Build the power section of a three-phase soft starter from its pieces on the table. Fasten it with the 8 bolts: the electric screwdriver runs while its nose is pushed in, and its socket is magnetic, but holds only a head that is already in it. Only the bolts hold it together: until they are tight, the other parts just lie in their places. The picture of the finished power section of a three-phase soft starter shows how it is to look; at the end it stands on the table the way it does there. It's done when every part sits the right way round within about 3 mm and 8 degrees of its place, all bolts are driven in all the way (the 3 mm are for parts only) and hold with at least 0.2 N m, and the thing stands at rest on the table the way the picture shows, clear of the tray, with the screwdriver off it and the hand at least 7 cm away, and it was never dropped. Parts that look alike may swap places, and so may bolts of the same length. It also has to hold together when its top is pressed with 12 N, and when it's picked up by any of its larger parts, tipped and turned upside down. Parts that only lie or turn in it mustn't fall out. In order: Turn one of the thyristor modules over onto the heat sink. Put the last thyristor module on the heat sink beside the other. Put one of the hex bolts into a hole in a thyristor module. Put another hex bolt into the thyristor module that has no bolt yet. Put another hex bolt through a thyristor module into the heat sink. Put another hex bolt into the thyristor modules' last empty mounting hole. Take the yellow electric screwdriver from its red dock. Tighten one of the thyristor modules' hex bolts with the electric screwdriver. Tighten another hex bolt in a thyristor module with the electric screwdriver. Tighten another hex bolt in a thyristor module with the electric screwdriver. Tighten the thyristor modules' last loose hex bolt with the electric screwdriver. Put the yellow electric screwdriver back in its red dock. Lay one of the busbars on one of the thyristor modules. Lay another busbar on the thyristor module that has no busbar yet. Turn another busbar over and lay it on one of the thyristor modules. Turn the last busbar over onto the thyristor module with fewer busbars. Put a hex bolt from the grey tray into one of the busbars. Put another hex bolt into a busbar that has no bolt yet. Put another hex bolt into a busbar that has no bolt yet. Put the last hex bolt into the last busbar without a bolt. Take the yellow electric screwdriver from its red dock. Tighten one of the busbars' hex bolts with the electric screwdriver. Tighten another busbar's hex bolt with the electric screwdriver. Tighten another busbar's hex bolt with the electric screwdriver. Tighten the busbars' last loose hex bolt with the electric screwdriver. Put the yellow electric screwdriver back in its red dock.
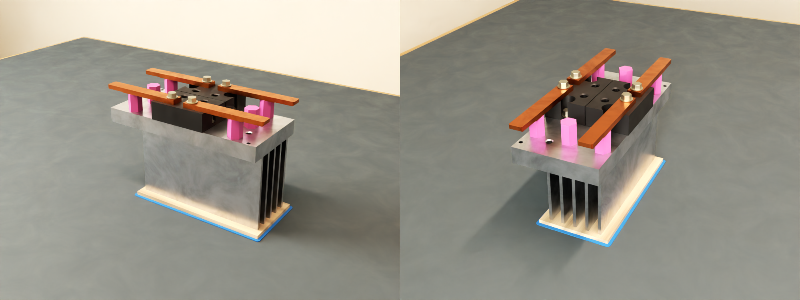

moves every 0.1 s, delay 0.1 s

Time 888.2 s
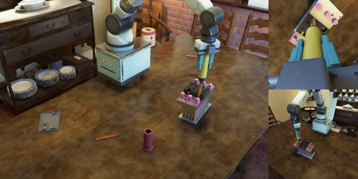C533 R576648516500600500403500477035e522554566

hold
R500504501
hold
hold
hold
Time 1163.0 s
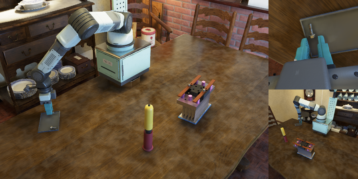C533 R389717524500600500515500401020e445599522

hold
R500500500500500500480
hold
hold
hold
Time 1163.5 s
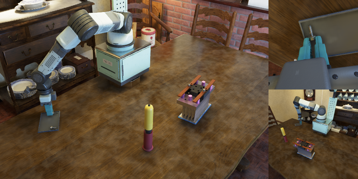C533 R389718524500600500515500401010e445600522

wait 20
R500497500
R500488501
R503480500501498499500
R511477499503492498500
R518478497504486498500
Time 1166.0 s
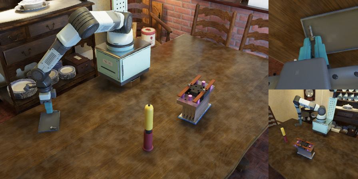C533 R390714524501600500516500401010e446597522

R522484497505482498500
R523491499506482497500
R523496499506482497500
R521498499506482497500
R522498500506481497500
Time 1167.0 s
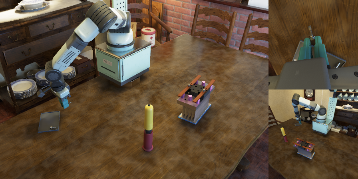C533 R412706523504598521572512432010e466590520

R517496502506482496500
R517496502506481496500
R516496503506482497500
R516496503506482497500
R515495504507482497500
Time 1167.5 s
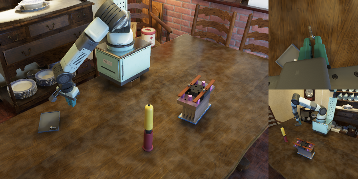C533 R421703525500595533591513461010e475589519

R515495504507482496500
R515495504507482496500
R514495503507482496500
R513494504507482497500
R511494504507483497500
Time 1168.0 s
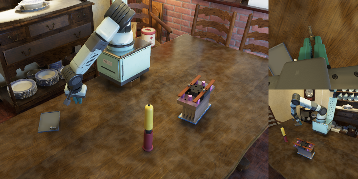C533 R428701526494590543599509495010e484588520

R512493504507482496500
R512493504507482496500
R511494504507483497500
R510494503508482497500
R510493503508482497500
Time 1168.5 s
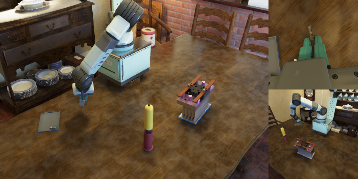C533 R434697529484585550596502527010e493587521

R509493503508482496500
R509494502508483496500
R509494502508483497500
R508492502508482497500
R507491502509483497500
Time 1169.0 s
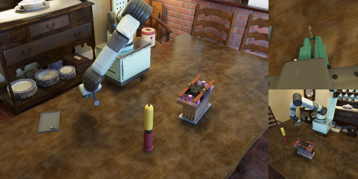C533 R439694530472579555582490556010e502586524

R507492502509483497500
R507493501509483498500
R507492500509483498500
R507491500509483498500
R507492500509483497500
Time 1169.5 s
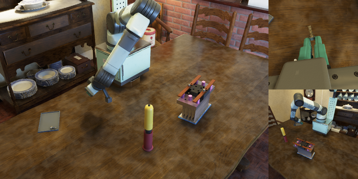C533 R443690531458571556561476576010e510585527

R506492499510483498500
R506492498510483498500
R506492498510483498500
R506491497510483498500
R507491497510484499500
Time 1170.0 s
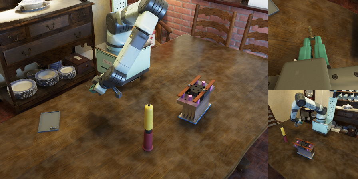C533 R446685530444564552533460585010e518584532

R507491497510483499500
R507492497510483499500
R507491496510484499500
R507491495511484500500
R507491495511484500500
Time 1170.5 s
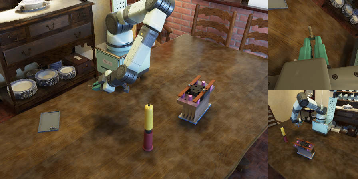C533 R450681528430556544507444582010e526583537

R507492495511484500500
R508492494511484500500
R508493494509486501500e508496510
R505495497505492501500
R501498499502497500500
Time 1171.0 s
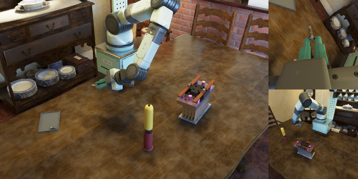C533 R454676525419549533485429569010e532581543

hold
hold
hold
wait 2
R501500500501499500500
R504497497505493501500
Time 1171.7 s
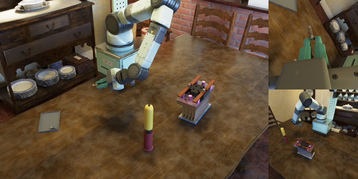C533 R454676525418548531483428567010e532581543

R507493495509487501500
R510491493510485501500
R510492492511485502500
R511492491511484503500
R512491491511484503500
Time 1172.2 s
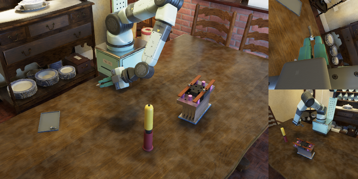C533 R458672522411542519472417549010e536580548

R512491491511484503500
R512491491512484503500
R513492491512484503500
R514493491511485504500
R516493492511484505500
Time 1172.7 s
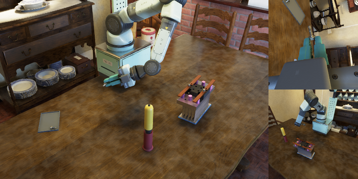C533 R465668517406535500466408521010e541579555

R516493492511484505500
R516493492511485505500
R515494492510485505500
R517493492510485505500
R518493492510485506500
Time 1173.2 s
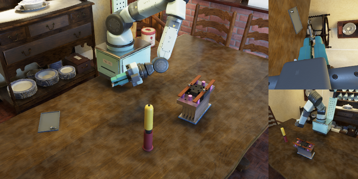C533 R473664513406528480472404493010e546578562

R519494492510485506500
R519494492510485506500
R521494492511485507500
R522494493510484508500
R523494493509484508500
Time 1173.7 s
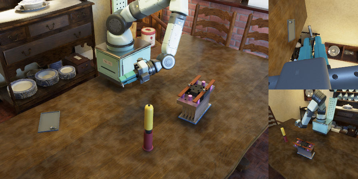C533 R483661509412524460489405469010e549576570

R523494494509485508500
R524495495509485509500
R524496495509485509500
R525496496509485509500
R525496498508485509500
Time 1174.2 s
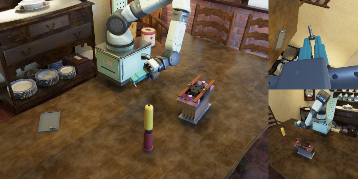C533 R496658506422519440514412454010e552576578

R526496499508485509500
R527497500508485509500
R528497501507485510500
R529498502506484511500
R528498502506485511500
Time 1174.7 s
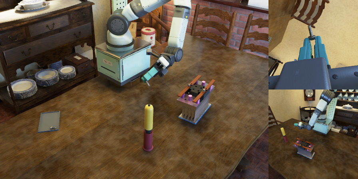C533 R510656506438516423542424450010e553574586

R528498502507485511500
R530498504506485511500
R530499506505485510500
R530499507505485511500
R530499507505484511500
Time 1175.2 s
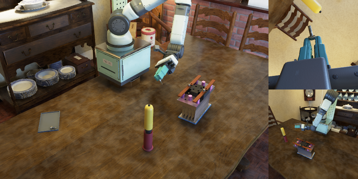C533 R526656508458515410568440458010e554573594

R530500509504484512500
R529501511504485512500
R530502512503485512500
R530501513503484511500
R530501514503484511500
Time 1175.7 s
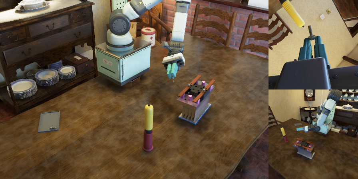C533 R541656513481515403588460477010e554572602

R529501515502485512500
R528501517501485512500
R528502519501484511500
R528502520501484511500
R528503521501484512500
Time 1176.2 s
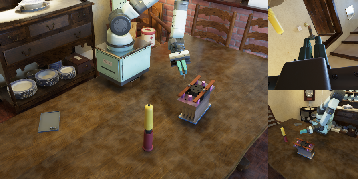C533 R557657522506517402598480502010e553571610

R528505522500484512500
R526510522500485511500
R520519519500488508500
R514526513500492506500
R507527506500496503500
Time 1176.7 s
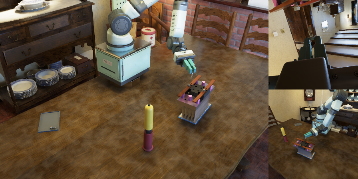C533 R569663533527520406596498527010e553573616

R503523502
R500514500
hold
hold
hold
hold
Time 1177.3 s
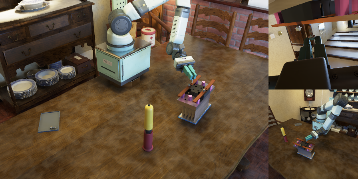C533 R570671534528521406596500529010e559582617

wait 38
R500501500
R499503500
R499504500
R500503500
R500502500
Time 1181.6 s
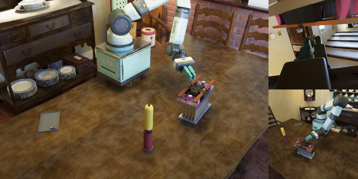C533 R570672534528521406596500529010e559583617

R500503499
R500503499
R500503500
R500503500
R500503500e502505504
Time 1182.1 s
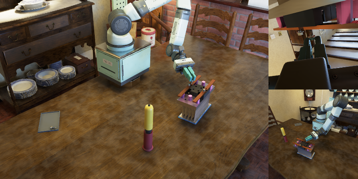C533 R570673534528521406596500529010e560584616

R500503500
R500502500
R500502500
R500503500
R499503500
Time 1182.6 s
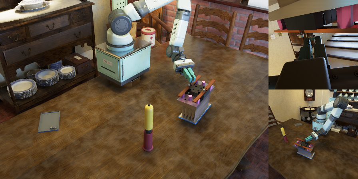C533 R570675534528521406596500529010e561586617

R499503500
R500503500
hold
R500500500
hold
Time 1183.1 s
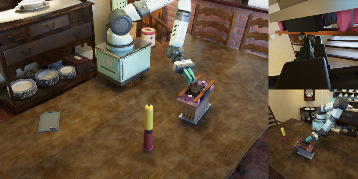C533 R570675534528521406596499529010e561587617

R500500500500500500500
hold
hold
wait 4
R500500500500500500515
R500500499500500500507
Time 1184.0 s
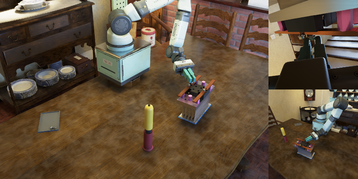C533 R570675534528521406596500529010e561587617

hold
hold
hold
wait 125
R499498501
R498490502
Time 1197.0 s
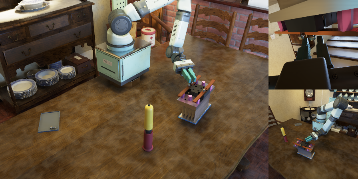C533 R570675533528521406596500529017e561587617

R495481499500502501500
R486477489500507503500
R475478477500512505500
R468484469500516506500
R465491467501518507505
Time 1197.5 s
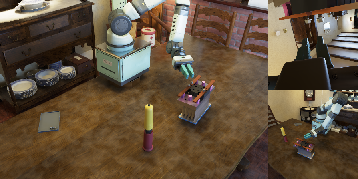C533 R564666529519522404598503520017e557578615

R463494468501518507500
R461495469502518507500
R460497472504518507500e498497479
R460498475505518506500
R460499478505518506500
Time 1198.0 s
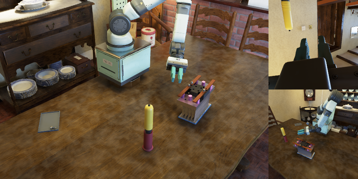C533 R545663513485525404598516488022e555574603

R459500480505518506500
R458502482506517505500
R459504485507517504500
R459505486508517504500
R459507488509517503500
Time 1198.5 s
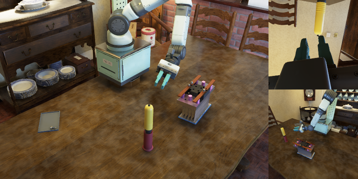C533 R523664503453532417588528461022e553573590

R458508490509517502500
R460508493509517501500
R460509494510517500500
R461510495511516499500
R462511497511515498500
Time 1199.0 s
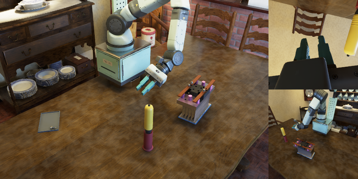C533 R501668498430542442571539442022e547572571

R462512498511516497500
R463512500510516496500
R464513501510515495500
R466513502510514494500
R466513502510515493500
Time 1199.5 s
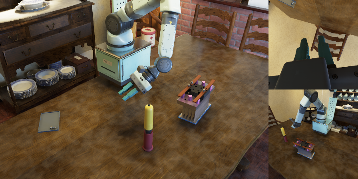C533 R482674497421555473556548432022e534571553

R467513502509514491500
R467513501509514490504
R466513502508514489500
R468513502507514488500
R469512501506513487500
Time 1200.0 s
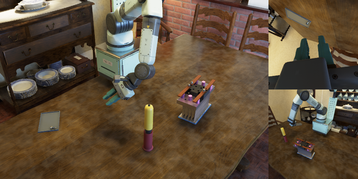C533 R464681498428569504545551427023e514571538

R469511499505512487500
R467512498503512486500
R467513498501512485500
R465513498499512484500
R464513497498511485500
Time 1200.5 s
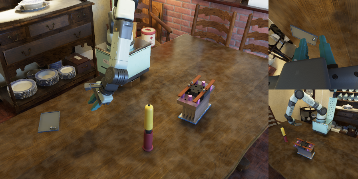C533 R447688498450583524540547421026e488572529

R461513496496511485500
R457513495495511485500
R457512494493510486500
R456512494491509488500
R454512496490509489500
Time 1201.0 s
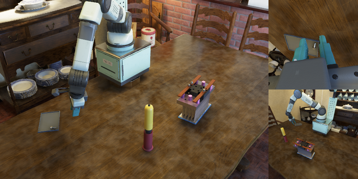C533 R426695495479595524534530411026e457576529

R451512498489509490500
R451513500488508492500
R454515502488507494500
R460523503490506496500
R472528502493504498500
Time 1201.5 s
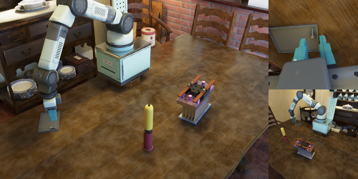C533 R401702495498600507523507403026e430582538

R485528501496502499500
R494524500
R500513499
hold
hold
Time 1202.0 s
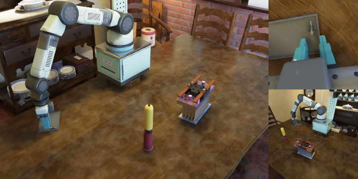C533 R394714495500600500519500402026e422592539

hold
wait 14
R500501500500501500494
R501505500500503500500
R501510501500505500500
R501511501500506500500
